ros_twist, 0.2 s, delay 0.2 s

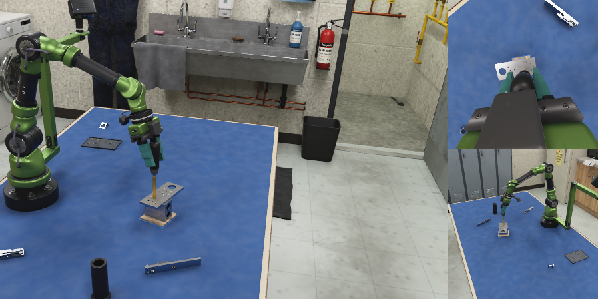R 433 -27 215, 33 -12 -94, -33 -94 0, 40. Camera 770 -1210 832, -10 90 -42, 99 14 6

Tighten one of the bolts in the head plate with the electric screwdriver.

twist: {linear: {x: -0.002, y: 0.000, z: 0.014}, angular: {x: 0.00, y: 0.00, z: 0.00}}
gripper: {position: 0.030}
